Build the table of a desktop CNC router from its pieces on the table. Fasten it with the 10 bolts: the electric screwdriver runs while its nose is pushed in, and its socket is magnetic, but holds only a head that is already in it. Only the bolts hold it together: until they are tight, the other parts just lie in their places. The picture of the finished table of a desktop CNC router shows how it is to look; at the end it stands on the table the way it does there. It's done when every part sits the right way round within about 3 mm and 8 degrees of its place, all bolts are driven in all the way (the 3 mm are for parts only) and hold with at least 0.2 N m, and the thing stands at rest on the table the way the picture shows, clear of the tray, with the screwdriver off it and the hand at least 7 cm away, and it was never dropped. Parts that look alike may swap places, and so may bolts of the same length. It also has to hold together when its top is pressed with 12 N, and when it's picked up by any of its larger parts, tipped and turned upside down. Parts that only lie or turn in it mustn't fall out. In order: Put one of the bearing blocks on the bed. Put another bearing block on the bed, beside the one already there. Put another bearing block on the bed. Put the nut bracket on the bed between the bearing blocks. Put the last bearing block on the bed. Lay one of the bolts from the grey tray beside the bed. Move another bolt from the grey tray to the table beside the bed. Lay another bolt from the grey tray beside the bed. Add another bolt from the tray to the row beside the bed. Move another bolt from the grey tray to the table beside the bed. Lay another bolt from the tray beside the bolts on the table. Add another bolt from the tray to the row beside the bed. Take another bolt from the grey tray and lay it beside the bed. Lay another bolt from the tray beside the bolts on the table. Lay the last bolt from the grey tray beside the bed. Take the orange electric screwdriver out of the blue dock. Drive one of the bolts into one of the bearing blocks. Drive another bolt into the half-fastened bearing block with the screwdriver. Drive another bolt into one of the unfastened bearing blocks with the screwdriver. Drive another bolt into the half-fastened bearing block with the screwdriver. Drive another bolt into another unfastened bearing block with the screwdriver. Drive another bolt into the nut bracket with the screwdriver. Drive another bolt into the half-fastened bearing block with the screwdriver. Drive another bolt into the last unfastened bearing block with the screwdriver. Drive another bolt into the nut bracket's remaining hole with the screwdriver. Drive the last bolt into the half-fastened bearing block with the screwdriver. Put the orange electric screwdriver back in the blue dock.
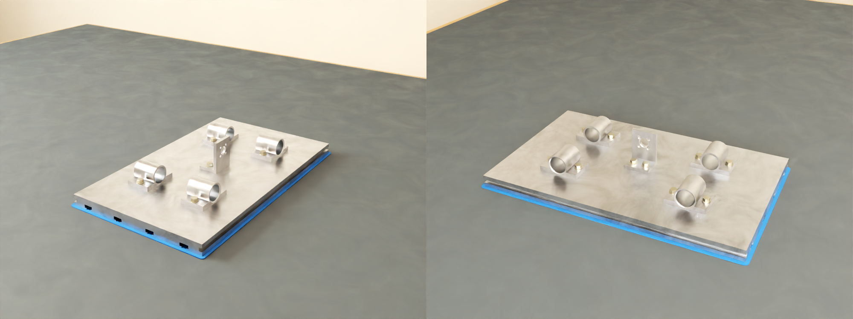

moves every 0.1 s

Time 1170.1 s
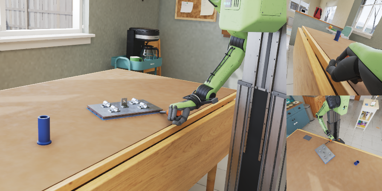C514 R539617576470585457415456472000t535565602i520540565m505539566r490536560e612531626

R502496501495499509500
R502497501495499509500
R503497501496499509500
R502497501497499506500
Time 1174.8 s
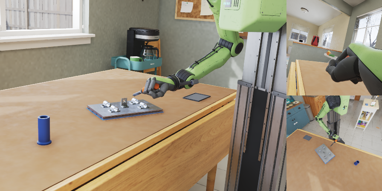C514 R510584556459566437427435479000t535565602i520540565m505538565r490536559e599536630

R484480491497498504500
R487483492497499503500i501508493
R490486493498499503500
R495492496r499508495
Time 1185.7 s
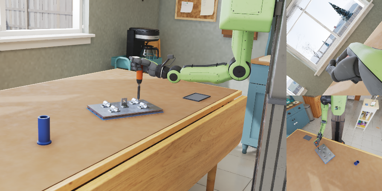C514 R487564639407496463464488592000t535565602i521540565m505539565r490537559e607559610

hold
hold
R500498500
R501498501499500500500
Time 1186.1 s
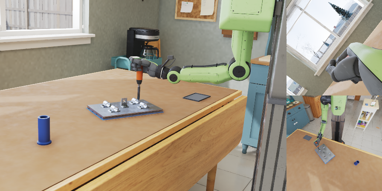C514 R487565639407495463464488593000t535565602i521540565m506539565r490537559e607559610

R501498501i501507493
hold
R501499500500500499500
Rm500507493
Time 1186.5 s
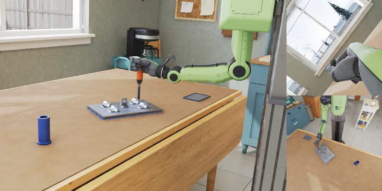C514 R487565640407495463464489592000t535565602i521540565m506539565r490537559e608558611

R501499499
R501500499
Ri500507493
R500501500
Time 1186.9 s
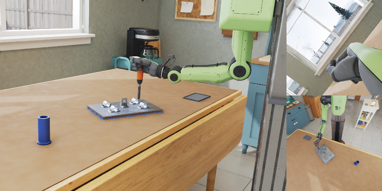C514 R488565639407495463463489592000t535565602i521540565m506539565r490537559e608558611

R499501500m499508494
hold
hold
hold
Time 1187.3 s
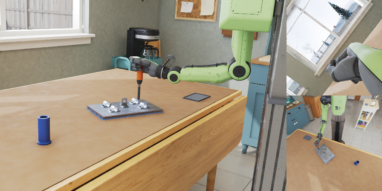C514 R487565639407495463464489593000t535565602i520540565m505539565r490537559e607558611

Ri501507493
hold
Rm501508494
R500500500i502507493
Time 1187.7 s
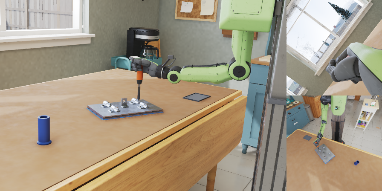C514 R487565639407495463464489593000t535565602i520540565m505539565r490537559e607558611

R500502500
R499504500r500507495
R499504500
R499503500500500499500
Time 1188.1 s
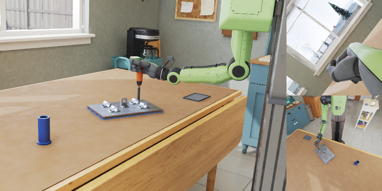C514 R487567640407495463464489593000t535565602i521540565m506539565r491537558e607559611

R498503499
R498504499500501499500r499507495
R498505499
R499506499
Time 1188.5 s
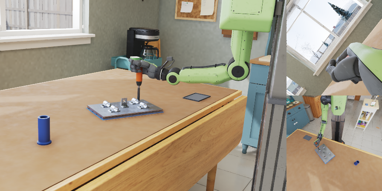C514 R486567639407496464464489593000t535565602i521540565m506539565r491537558e606559610

R500506500i500507493m499508494
hold
hold
R500505500
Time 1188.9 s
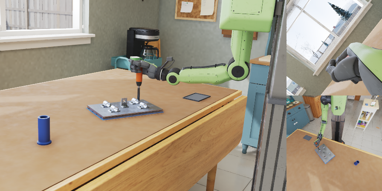C514 R486567639407496464464489593000t535565602i520540565m505539565r490537558e606559610

hold
hold
R500506500m500508494r498507496
hold
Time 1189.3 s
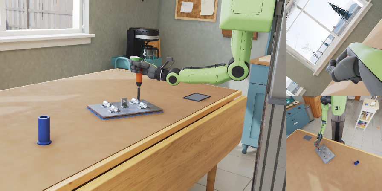C514 R486568639407496464464489593000t535565602i520540565m505539565r490537558e606559610

hold
hold
hold
Ri501507493
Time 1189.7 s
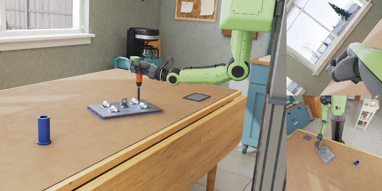C514 R486568639407496464464489593000t535565602i520540565m505539565r490537558e606559610

R500505500
Rr500508496
R500505500
hold
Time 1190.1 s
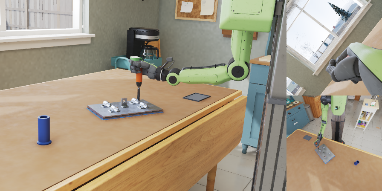C514 R486568639407496464464489593000t535565602i520540565m505539565r490537559e606559610

R500506499
Ri502507493
hold
hold
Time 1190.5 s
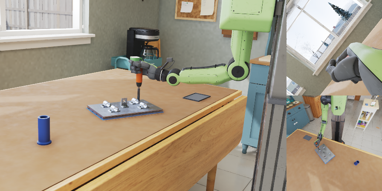C514 R487568639407496464465488593000t535565602i521540565m505539565r491537559e606559610

hold
hold
R499506500i500506493m501508494
Rr498507495
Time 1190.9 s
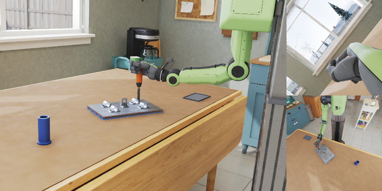C514 R487569639407496464465488593000t535565602i520540565m506539565r491537559e606559610

hold
R500506500m500508494
hold
R499506500
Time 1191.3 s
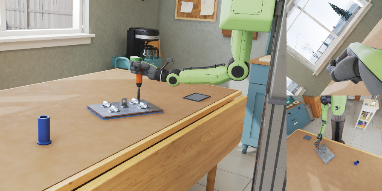C514 R487569639407496464465488593000t535565602i520540565m506539565r490537558e606559610

R499507500
hold
Rm499508494
hold
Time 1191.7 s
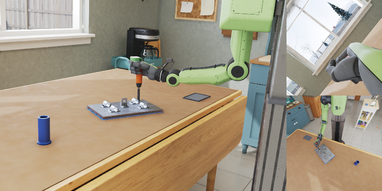C514 R486569639407496464465488593000t535565602i520540565m506539565r490537558e605559610

hold
hold
Rr500507496
Ri501507494
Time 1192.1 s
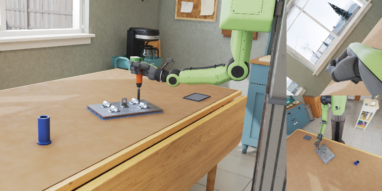C514 R486569639407496464465489593000t535565602i520540564m505539565r490537558e605559610

hold
Ri501508494
hold
hold
Ri501507494
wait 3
Rr499508497
Rm501508495
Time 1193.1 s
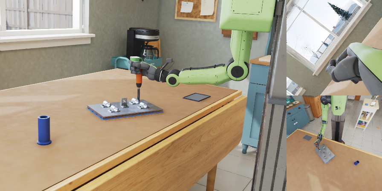C514 R486569639407496464465489593000t535565602i520540565m505539565r490537558e605559610

hold
Rr498507496
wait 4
Rm499508494
hold
hold
Rr500507496
Ri502507493
hold
hold
hold
Ri501507494
hold
Ri500507494
Rm501508495
hold
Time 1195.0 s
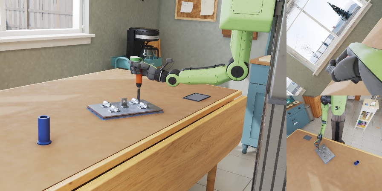C514 R486569639407496464465489593000t535565602i520540565m506539565r490537558e605559610

hold
hold
hold
hold
Rr498507496
Rm499508494
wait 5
Rr500507496
hold
hold
hold
Ri502506493
hold
Rm501508495
hold
hold
hold
Ri500507494
hold
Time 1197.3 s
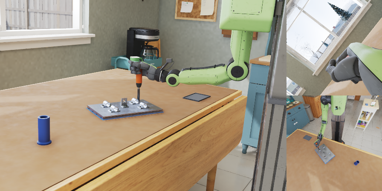C514 R486569639407496464465489593000t535565602i520540565m506539565r490537558e605559610

Rm499508495
hold
Rr498508497
hold
hold
Rm500508494
hold
hold
Rr500507496
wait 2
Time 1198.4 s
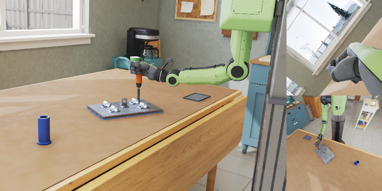C514 R486569639407496464465489593000t535565602i520540565m505539565r490538559e605559609

hold
hold
Rr499507496
Ri502506493
Rm501508494
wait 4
Ri500507493
hold
Rm499508494
hold
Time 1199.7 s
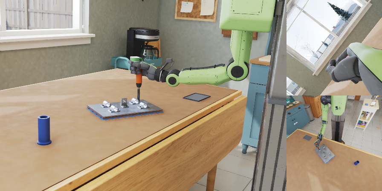C514 R486569639407496464465489593000t535565602i520540565m505539565r490537558e605559610

hold
hold
hold
hold
Ri501507494
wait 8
Rm501508495
hold
hold
hold
hold
hold
hold
Rm499508494
Ri502506493
hold
hold
hold
hold
Ri501507494
Ri500507494
hold
Rr498507496
hold
hold
Rr499507496
Rm501508494
hold
hold
Rr500507496
hold
hold
hold
Rm499508494
hold
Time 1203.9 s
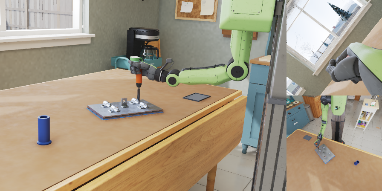C514 R486569639407496464465489593000t535565602i520540565m506539565r490537558e605559610

R502503501
R503501501
R503500502
R502498502
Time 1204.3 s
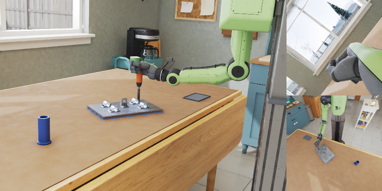C514 R487568639407495464464489593000t535565602i520540565m505539565r490537558e606559610

R502496501i502506493
R502492501500499500500
R503488501
R504487501m501508495r499507496
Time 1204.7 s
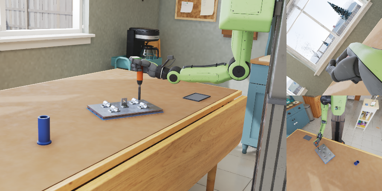C514 R487565640407495463464490593000t535565602i521540564m505539564r490537558e607558611

R504487501501499499500i501507494
R504485501
R504485501501499500500
R504485501500499500500
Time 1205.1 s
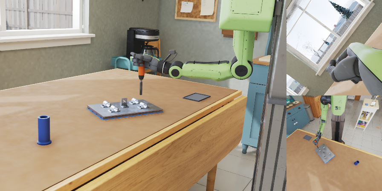C514 R489559640408495461462489592000t535565602i521540565m506539565r490537558e610558613

R503490500
R501496500i500507494
hold
R500500500501500500500m500508495
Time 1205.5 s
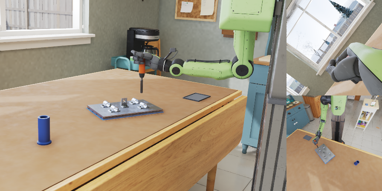C514 R489557640408495461462490592000t535565602i520540565m506539565r490537558e611557614

hold
hold
hold
R500498500
R500494500e500494500
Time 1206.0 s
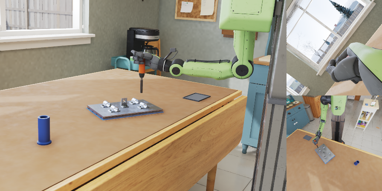C514 R489557640408495461462489592000t535565602i520540565m506539565r490537558e611557615

R500487500i502507493e500487500
R501482499e500482500
R501484499i501507494m499508494e501484500
hold
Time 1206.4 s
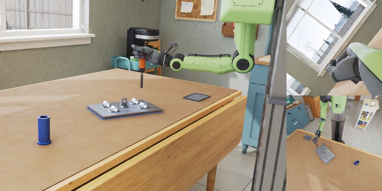C514 R489550640408495461462489592000t535565602i520540565m505539565r490537558e611551614

R500498500
hold
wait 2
Rm501508494r499507497
hold
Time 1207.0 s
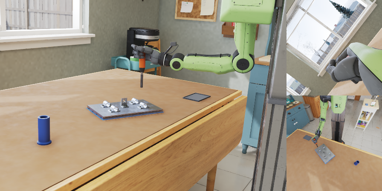C514 R489551640408495461462489592000t535565602i520540565m505539565r490537558e611551614

B500500503
R499499498 B500500510
R497499494500501500500 B500500518
R494498490 B500500526
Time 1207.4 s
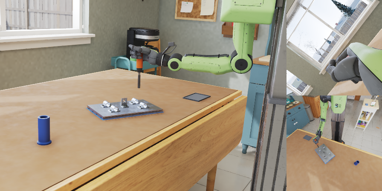C514 R485551635409495458459489591000t535565602i520540565m506539565r490538558e609551613

R492498488500502500500 B500500534
R492498488 B500500542
R493499489500502500500 B500500549
R493500490r500507496 B500500555
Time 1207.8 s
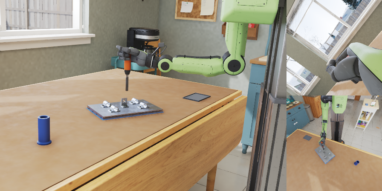C514 R472550614414494449450489586000t535565602i520540565m506539565r490538558e599553607

R494500490500501500500 B500500561
R494500490499501500500i502506494 B500500566
R494500490 B500500571
R495500490500501499500 B500500575
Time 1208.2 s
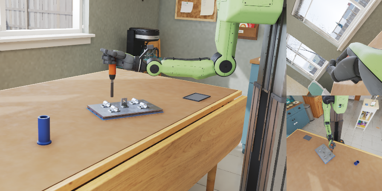C514 R460550582425493434435490576000t535565602i521540565m506539565r491537558e586553599

R496500491 B500500579
R497500492500501499500 B500500581
R498499494 B500500583
R499499495r499507496 B500500583
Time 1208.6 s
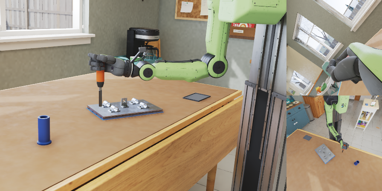C514 R457550543442493419419491558000t535565602i521540565m506539565r491537558e575554589

R500499497i500507493 B500500584
B500500584
B500500582
R500500502 B500500580
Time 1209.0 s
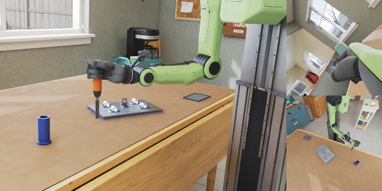C514 R463550507464493407408491537000t535565602i520540565m506539564r490537558e566554580

R500499504 B500500576
R500499506m499508495 B500500573
R500499508 B500500568
R499499509500499500500 B500500563
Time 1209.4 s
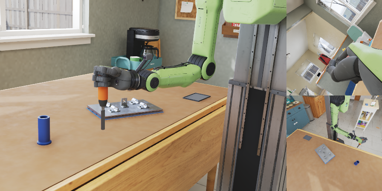C514 R475550481485493401402491516000t535565602i520540565m505539565r490537558e560554574

R498499510501499501500i501507494m500508495r499507497 B500500557
R496499511501499501500 B500500551
R495499512 B500500544
R495499512500498500500 B500500537
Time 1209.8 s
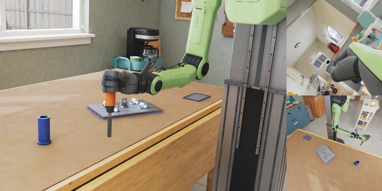C514 R484550468502493400401490499000t535565602i520540565m505539565r490538559e553553572

R495499512r499507496 B500500529
R494500512501498501500m501508494 B500500521
R493500512 B500500513
R492500511501498500500 B500500506
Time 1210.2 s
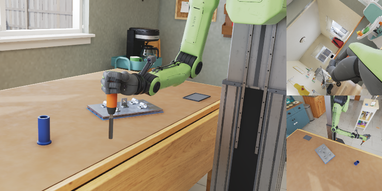C514 R486550466510494401401489491000t535565602i520540565m506539565r490538558e547552575

R492500510
R494500508502499500500
R497500505i502506494
R498500502
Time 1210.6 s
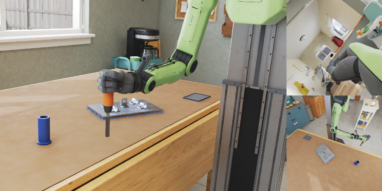C514 R484551469511495401401490489000t535565602i520540565m506539565r490538558e543551578

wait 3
R501499500
hold
hold
R500500500i500507494m500508494
hold
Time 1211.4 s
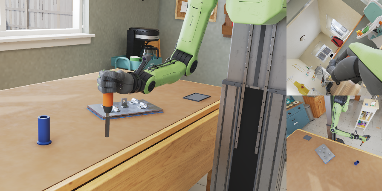C514 R483551469511495401401490489000t535565602i520540565m506539565r490537558e543551578

R499499502r500507496
R495497507498498501500
R490495512496496502500
R483495517496495502500
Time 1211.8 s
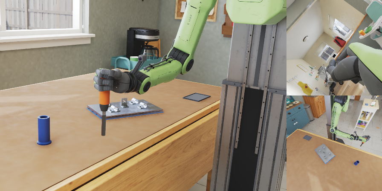C514 R480549472515491402402488486000t535565602i520540565m506539565r490537558e539549581

R477495520496494501500
R472496523497494500500
R468497524499495499500r499507496
R464498525500496498500
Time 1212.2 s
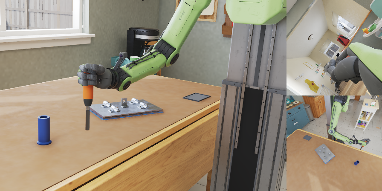C514 R469548480523488403403487479000t535565602i520540565m506539565r490537558e526543587

R462498526501497498500
R461497526502498499500
R461496525502500499500
R463496523502501499500i502506493
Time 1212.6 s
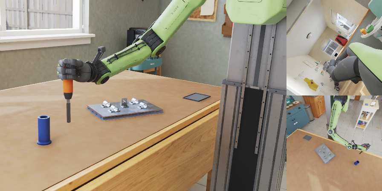C514 R450547493526489404404490475000t535565602i520540565m506539565r490537558e513535591

R466497522503502500500
R470496520503502501500m499508494
R473496519502503501500
R476497516502503501500
